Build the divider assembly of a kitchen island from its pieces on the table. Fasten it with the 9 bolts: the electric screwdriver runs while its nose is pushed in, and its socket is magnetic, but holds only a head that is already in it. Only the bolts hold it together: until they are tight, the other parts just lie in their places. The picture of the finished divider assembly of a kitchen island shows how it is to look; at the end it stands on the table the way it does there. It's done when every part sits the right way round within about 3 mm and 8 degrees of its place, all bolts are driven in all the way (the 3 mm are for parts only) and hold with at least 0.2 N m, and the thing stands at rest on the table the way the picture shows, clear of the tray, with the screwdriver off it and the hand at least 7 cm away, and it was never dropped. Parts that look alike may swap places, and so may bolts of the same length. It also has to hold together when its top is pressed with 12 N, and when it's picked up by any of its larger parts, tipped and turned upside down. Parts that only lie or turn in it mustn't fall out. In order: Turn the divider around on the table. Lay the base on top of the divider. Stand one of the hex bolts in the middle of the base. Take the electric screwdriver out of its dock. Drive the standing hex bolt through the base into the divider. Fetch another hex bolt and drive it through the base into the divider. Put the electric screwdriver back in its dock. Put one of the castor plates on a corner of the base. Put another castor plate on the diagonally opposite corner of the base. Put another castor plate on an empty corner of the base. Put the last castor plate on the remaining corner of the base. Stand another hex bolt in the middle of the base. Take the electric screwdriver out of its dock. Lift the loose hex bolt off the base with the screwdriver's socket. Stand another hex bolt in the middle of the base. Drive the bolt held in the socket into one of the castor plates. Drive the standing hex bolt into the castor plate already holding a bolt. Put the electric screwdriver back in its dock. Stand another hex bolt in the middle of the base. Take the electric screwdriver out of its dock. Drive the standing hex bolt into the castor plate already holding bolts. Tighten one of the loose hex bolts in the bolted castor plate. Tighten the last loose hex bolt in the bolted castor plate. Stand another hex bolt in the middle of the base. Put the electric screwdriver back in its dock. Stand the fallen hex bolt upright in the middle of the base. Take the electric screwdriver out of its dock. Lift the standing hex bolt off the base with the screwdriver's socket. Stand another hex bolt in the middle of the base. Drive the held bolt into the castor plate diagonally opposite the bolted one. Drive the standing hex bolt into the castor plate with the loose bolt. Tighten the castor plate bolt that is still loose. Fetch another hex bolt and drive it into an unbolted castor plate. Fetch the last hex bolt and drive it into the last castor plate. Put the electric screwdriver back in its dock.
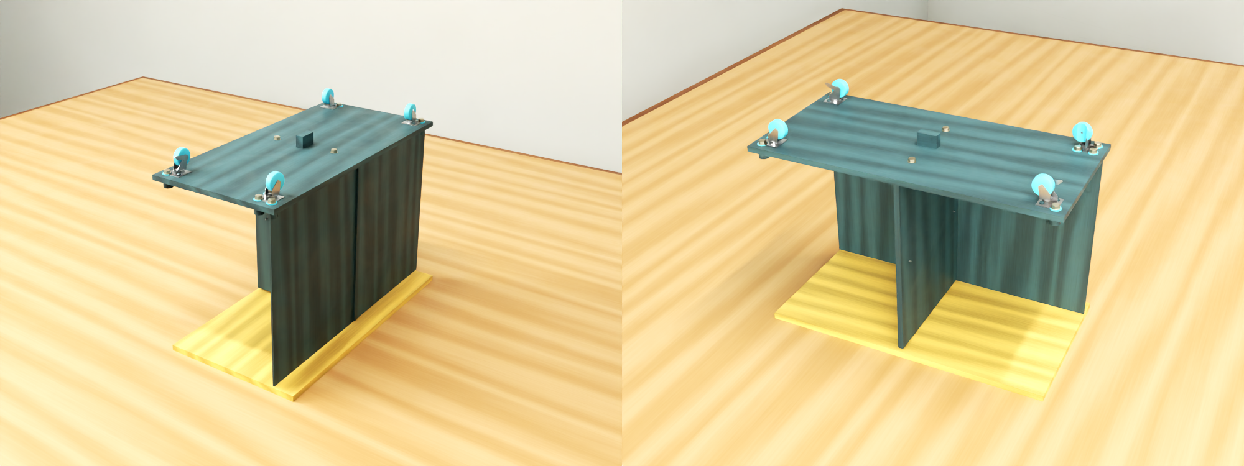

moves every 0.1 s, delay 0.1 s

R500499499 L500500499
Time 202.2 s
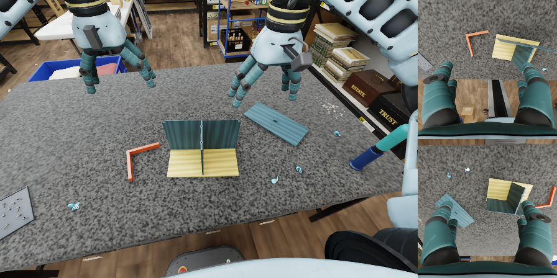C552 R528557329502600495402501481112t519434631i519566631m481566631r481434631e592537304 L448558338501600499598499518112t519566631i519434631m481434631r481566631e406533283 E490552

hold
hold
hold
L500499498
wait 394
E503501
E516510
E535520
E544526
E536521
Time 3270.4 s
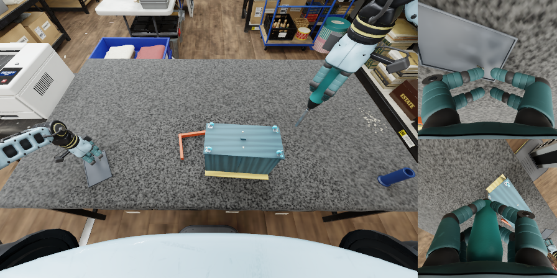C558 R570573334504600498430501429006t522490628i519512629m481505627r481492628e616543275 L374670335509599513422499563008t519512609i519488609m481488609r481512609e381569266 E500558

L499497506500450500500
L499497507501450500500
L498498507501451500500
L498500506501454500500
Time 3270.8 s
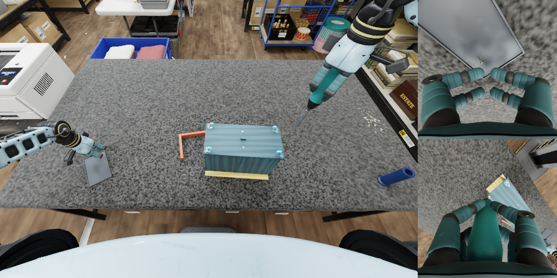C558 R570573334504600498430501429006t522490628i519512629m481505627r481492628e616543275 L373669337501599515401499513008t519512609i519488609m481488609r481512609e381568266 E500558

L499504505501461500500
L500512503500474500500
L500516501
L500513500
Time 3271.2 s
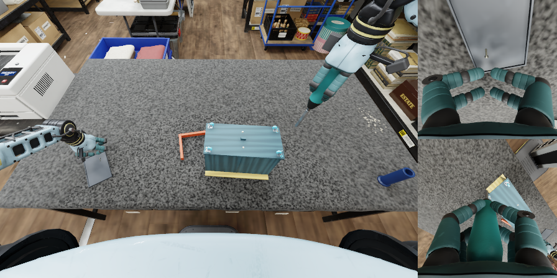C558 R570573334504600498430501429006t522490628i519512629m481505627r481492628e616543275 L372670339494599515405499469008t519512609i519488609m481488609r481512609e382569268 E500558

L500507499
hold
hold
hold
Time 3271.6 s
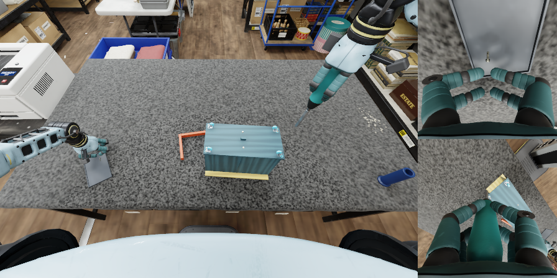C558 R570573334504600498430501429006t522490628i519512629m481505627r481492628e616543275 L372674339493599514407499465008t519512609i519488609m481488609r481512609e384571270 E500558

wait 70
L500500498
L501502495
L502505493501500500500
L502507494
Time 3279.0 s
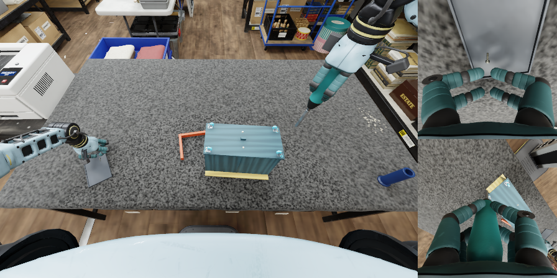C558 R570573334504600498430501429006t522490628i519512629m481505627r481492628e616543275 L372674339493599514406499465008t519512609i519488609m481488609r481512609e384571270 E500558

L501508496
L500507497
L500505498
hold
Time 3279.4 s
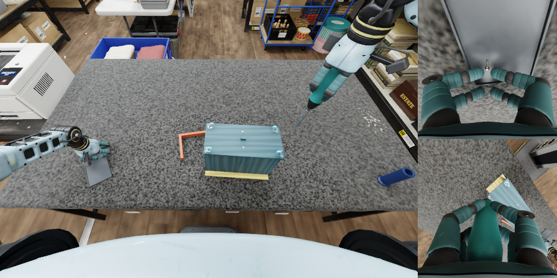C558 R570573334504600498430501429006t522490628i519512629m481505627r481492628e616543275 L372677338493599515406499465008t519512609i519488609m481488609r481512609e384572269 E500558

Lt500500501i500500501
hold
hold
Lt500501501
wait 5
Lt500501502i500499502
hold
hold
L500501499
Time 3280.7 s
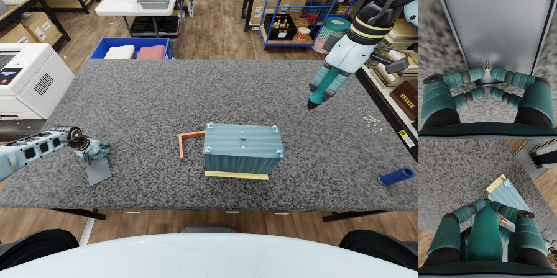C558 R570574334504600498430501429006t522490628i519512629m481505627r481492628e615543275 L372677338493599515406499465007t519512609i519488609m481488609r481512609e384572270 E500558

Li500498501
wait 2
L500501499501500499500
L500500499503501494500t500502501
L500499499505502488500
L500499499507503484500i500499501
L499498499507504482500i500501500
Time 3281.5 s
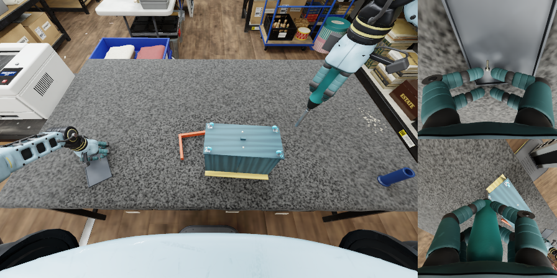C558 R570574334504600498430501429006t522490628i519512629m481505627r481492628e615543275 L372677338501598517406507466009t519512609i519487610m481488609r481512609e384573269 E500558

L499497499508504482500i500501499
L500497499508504483500
L500497499506503487500
hold
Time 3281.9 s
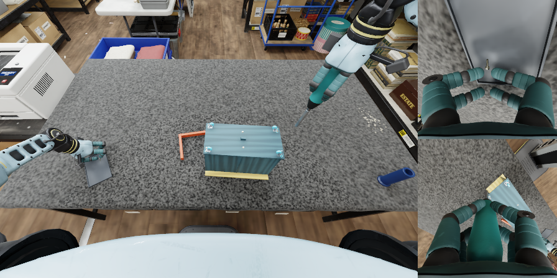C558 R570573334504600498430501429006t522490628i519512629m481505627r481492628e615543275 L373676338520595524408527471009t519513609i519488609m481488609r481512609e384576267 E500558

Lt500500501
hold
hold
hold
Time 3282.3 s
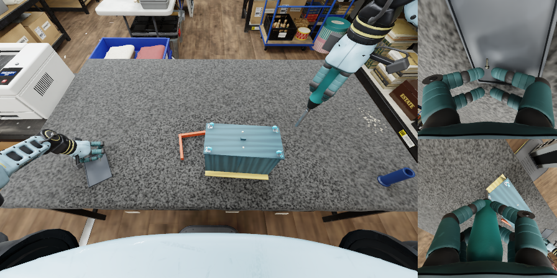C558 R570573334504600498430501429006t522490628i519512629m481505627r481492628e616543275 L374676338525593526409532473008t519513609i519488609m481488609r481512609e385577267 E500558

Lt500500499
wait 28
L501500498
hold
hold
hold
L500499499t500499500
hold
hold
hold
hold
hold
hold
hold
hold
hold
hold
L501498499
hold
hold
hold
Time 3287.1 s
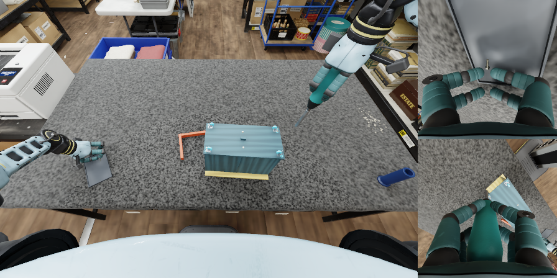C558 R570573334504600498430501429006t522490628i519512629m481505627r481492628e616543275 L374676338525593526409532473007t519512609i519488609m481488609r481512609e385577267 E500558

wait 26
Lt500495500i500505500m500505500r500495500
hold
Lt500495500i500505500m500505500r500495500
Lt500496500i500505500m500505500r500495500
Lt500499499i500502499m500502499r500498499
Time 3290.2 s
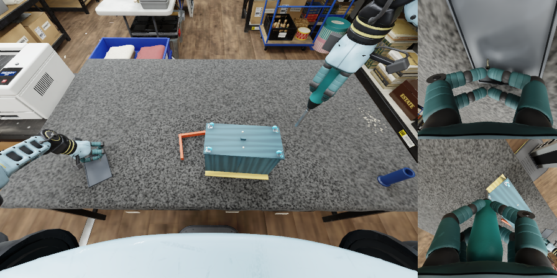C558 R570573334504600498430501429006t522490628i519512629m481505627r481492628e616543275 L374676338525593526409532473000t519507609i519492609m481492609r481508609e385577266 E500558

Lt500498498i500503498m500503498r500497498
hold
Lt500498499
hold
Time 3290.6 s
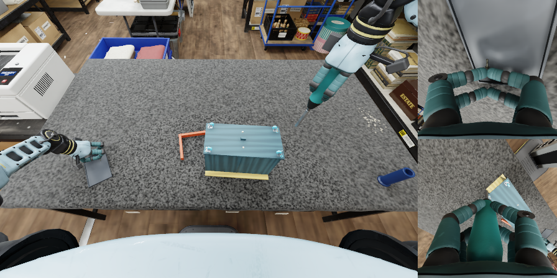C558 R570573334504600498430501429006t522490628i519512629m481505627r481492628e616543275 L374676338525593526409532473000t519506609i519493609m481494609r481507609e384577266 E500558

hold
Lt500498499
hold
hold
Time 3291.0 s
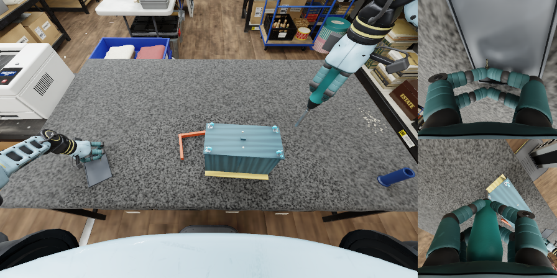C558 R570573334504600498430501429006t522490628i519512629m481505627r481492628e616543275 L374676338525593526409532473000t519506609i519493609m481494609r481506609e384577267 E500558

hold
hold
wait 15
Lt500497498i500505497m500504497r500496497
Lt500496497i500506496m500506496r500494496
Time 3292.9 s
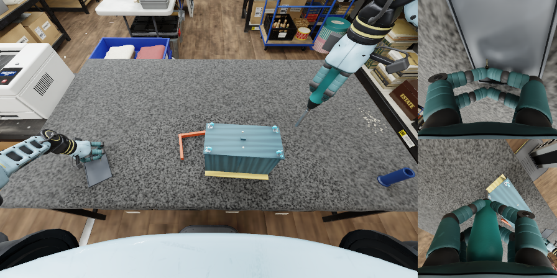C558 R570573334504600498430501429006t522490628i519512629m481505627r481492628e616543275 L374676338525593526409532473000t519506609i519493609m481494609r481506609e384577267 E500558

hold
L500498499t500496498m500505497r500495497
L500496500t500498499i500504498m500503498r500497498
L500493499
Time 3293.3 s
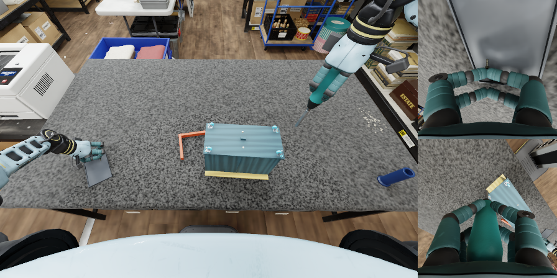C558 R570573334504600498430501429006t522490628i519512629m481505627r481492628e615543275 L374676338525593526409532473000t519505608i519494609m481494608r481506608e384577267 E500558

L499490501t500497498i500505497m500504497r500496497
L498487503m500505497r500495497
L497486508i500506495m500506496r500495496
L495487514i500506496
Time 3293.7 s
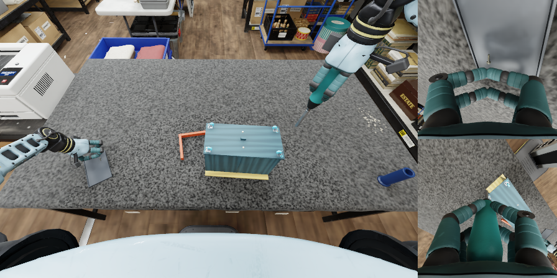C558 R570573334504600498430501429006t522490628i519512629m481505627r481492628e616543275 L373673339525593526409532473000t519505608i519494609m481494609r481506608e383575266 E500558

L496490515m500505496
L497493510
hold
hold
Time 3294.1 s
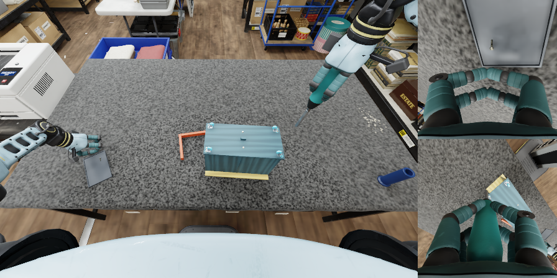C558 R570574334504600498430501429006t522490628i519512629m481505627r481492628e616543275 L372670343525593526409532473000t519505608i519494609m481495608r481506608e385575269 E500558

hold
hold
hold
hold
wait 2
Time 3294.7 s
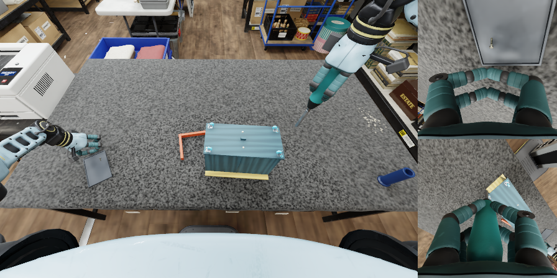C558 R570573334504600498430501429006t522490628i519512629m481505627r481492628e616543275 L372670343525593526409532473000t519505608i519494609m481495608r481506608e386575270 E500558

hold
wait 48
L501502497498499506500i500505497m500504497r500496497
L503507493495498515500t500500499i500501498m500501499r500499499
L505510490492496522500t500505500i500496500m500495500r500504500
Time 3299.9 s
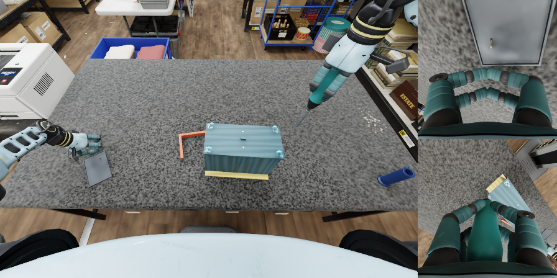C558 R570573334504600498430501429006t522490628i519512629m481505627r481492628e616543275 L372670343522594525408529472000t519505608i519494609m481494608r481506608e385575269 E500558

L506510489491496525500t500507501i500494501m500494501r500506501
L505507491493496521500i500495501
L503504494496498514500i500497500
Lt500501500
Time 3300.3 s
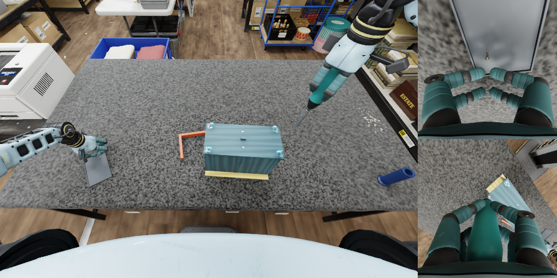C558 R570573334504600498430501429006t522490628i519512629m481505627r481492628e615543275 L372674340497599516406503467007t519512609i519489609m481489609r481511609e383571269 E500558

Lm500499500
hold
hold
hold
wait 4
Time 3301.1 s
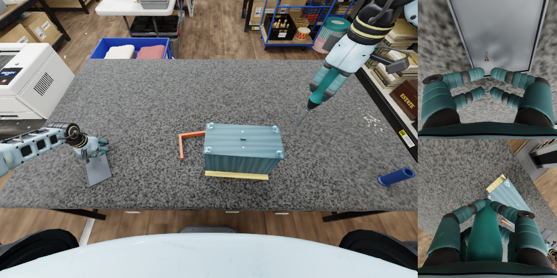C558 R570573334504600498430501429006t522490628i519512629m481505627r481492628e616543275 L372674339493599515406499466008t519512609i519488609m481488609r481512609e383571270 E500558

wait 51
L501500499
L501502498
L502504496500499500500
L502505495
L502505495
L502504496
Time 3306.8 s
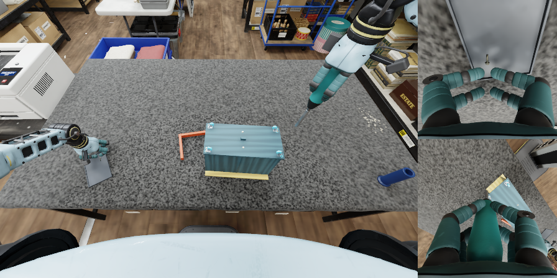C558 R570573334504600498430501429006t522490628i519512629m481505627r481492628e616543275 L372675339493599515406499466008t519512609i519488609m481488609r481512609e384571270 E500558

hold
hold
hold
hold
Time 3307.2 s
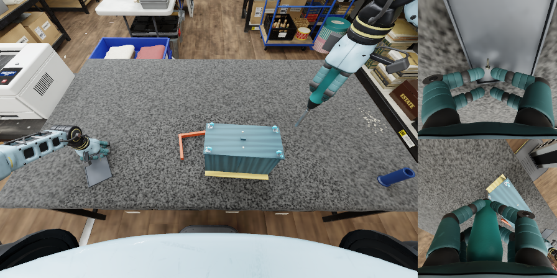C558 R570573334504600498430501429006t522490628i519512629m481505627r481492628e616543275 L373676338493599515406499465008t519512609i519488609m481488609r481512609e384572269 E500558

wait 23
L500498498
hold
hold
hold
L500499499
hold
hold
hold
hold
hold
hold
hold
hold
hold
hold
L501500499
hold
hold
hold
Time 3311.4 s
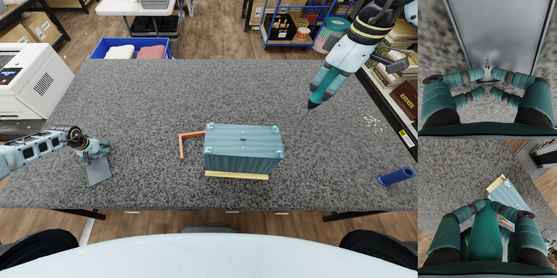C558 R570573334504600498430501429006t522490628i519512629m481505627r481492628e616543275 L372676338493599515406499465008t519512609i519488609m481488609r481512609e384572269 E500558

hold
hold
hold
hold
hold
hold
hold
hold
hold
hold
hold
hold
hold
hold
hold
hold
L500499499
hold
hold
hold
hold
hold
hold
hold
L500499498
hold
hold
L500499499
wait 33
Lt500496500i500503500m500504500r500496500
Lt500495500i500505500m500505500r500495500
Lt500495500m500505500r500495500
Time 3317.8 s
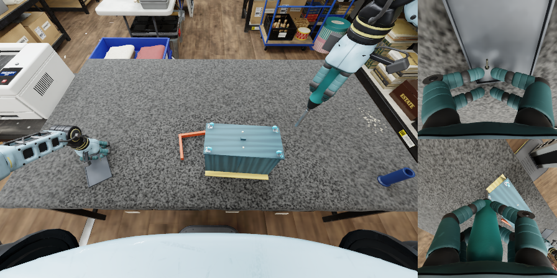C558 R570573334504600498430501429006t522490628i519512629m481505627r481492628e616543275 L372676338493599515406499465007t519512609i519488609m481488609r481512609e383572269 E500558

Lt500495500i500505500m500505500r500495500
Lt500499499i500501499m500501499r500499499
Lt500498499i500503499m500503498r500497498
Lt500498498i500503498r500497497
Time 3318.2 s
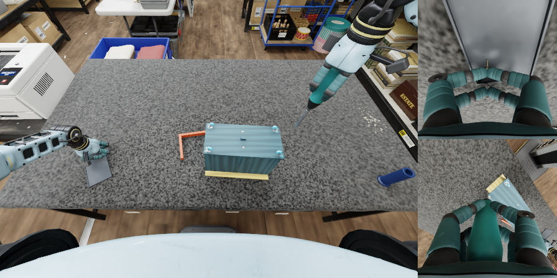C558 R570573334504600498430501429006t522490628i519512629m481505627r481492628e616543275 L372676338493599515406499465000t519506610i519493609m481493610r481507610e383572269 E500558

Lm500503498
Lt500498499
Lr500497499
hold
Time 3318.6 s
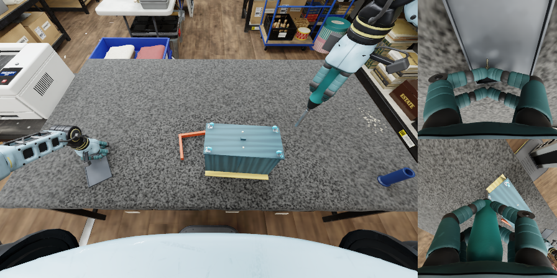C558 R570573334504600498430501429006t522490628i519512629m481505627r481492628e616543275 L372676338493599515406499465000t519506609i519493609m481494609r481506609e383572269 E500558

hold
hold
hold
hold
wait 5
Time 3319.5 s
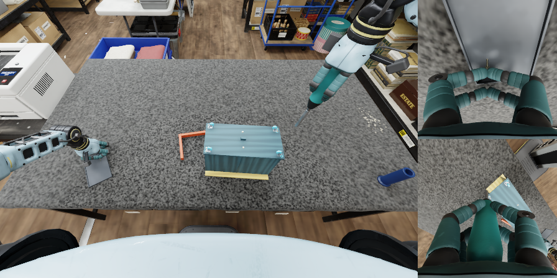C558 R570573334504600498430501429006t522490628i519512629m481505627r481492628e616543275 L372676338493599515406499465000t519506609i519493609m481494609r481506609e383572269 E500558

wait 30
Lt500497498i500505497m500505497r500495497
Lt500496497i500506496m500506496r500494496
L500498499
L500497499
L500495499
L500493499
